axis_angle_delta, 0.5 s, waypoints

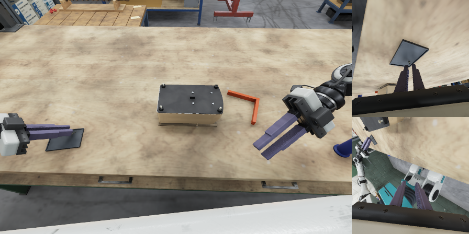R 292 -252 891, -41 76 -50, -45 -65 -62, 30. L 462 353 795, 44 -55 -71, 79 62 1, 12. Base. Head -5 55. Camera 142 -7 1280, 58 -5 -82, -9 -100 0

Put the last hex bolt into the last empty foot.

right position: 0.0 0.0 0.0
left position: -0.1 -0.1 -1.6; rotation: -0.17 0.03 0.99 2.2
base: 0.0 0.0 0.0
